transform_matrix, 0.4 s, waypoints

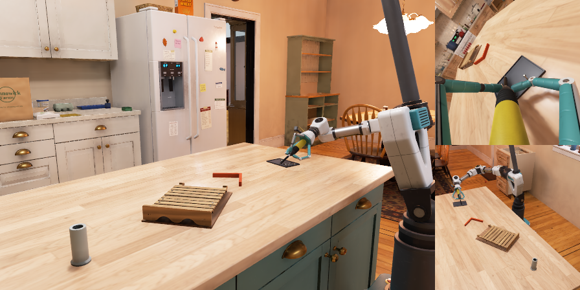R 673 -199 34, 19 85 -49, 6 -50 -86, 20, tips 0 -17 166, 13 7 166, -16 8 166. Base. Camera -234 1285 446, 67 -71 -20, -73 -69 -1
matrix: 0.981 0.062 0.185 0.673 -0.129 -0.504 0.854 -0.199 0.147 -0.862 -0.486 0.034; gripper: 0.020; thumb: 0.000 -0.017 0.166; index: 0.013 0.007 0.166; middle: -0.016 0.008 0.166
base: 0.000 0.000 0.000

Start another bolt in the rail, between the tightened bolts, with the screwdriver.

matrix: 0.983 -0.034 0.183 0.672 -0.176 -0.492 0.853 -0.203 0.061 -0.870 -0.489 0.033; gripper: 0.006; thumb: 0.000 0.005 0.150; index: -0.003 -0.004 0.154; middle: 0.010 -0.012 0.142
